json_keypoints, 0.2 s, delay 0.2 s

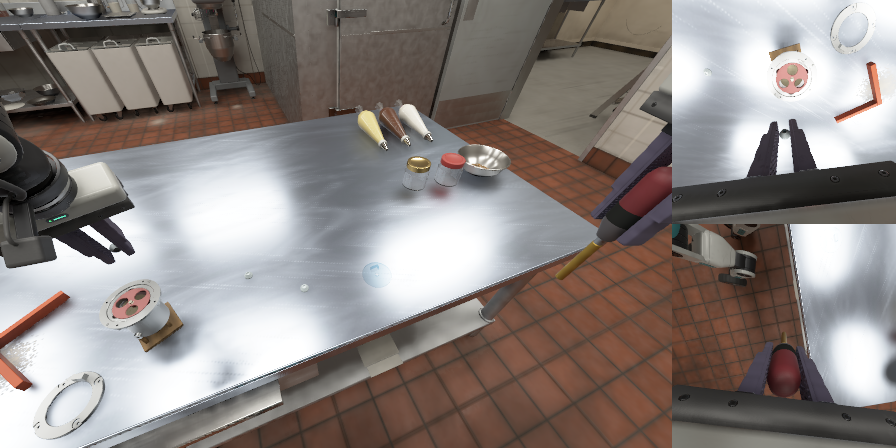R 385 -367 263, 1 1 -100, 100 2 1, 36. L 416 357 170, 28 25 -93, -65 76 0, 17. Base. Head 0 45. Camera 152 -1 496, 71 0 -71, 0 -100 0
{"right": {"points": [384.5, -367.8, 383.4, 357.5, -367.8, 263.2, 413.1, -366.6, 263.6]}, "left": {"points": [381.5, 327.6, 281.2, 403.6, 371.2, 170.0, 427.6, 342.9, 169.9]}, "base": [0.0, 0.0, 0.000], "head": [-0.001, 0.786]}

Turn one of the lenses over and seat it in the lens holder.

{"right": {"points": [383.6, -368.8, 384.4, 360.6, -368.5, 264.4, 406.2, -367.8, 264.4]}, "left": {"points": [382.2, 326.9, 281.1, 405.3, 369.4, 170.0, 427.9, 342.7, 169.9]}, "base": [0.0, 0.0, 0.001], "head": [0.000, 0.786]}
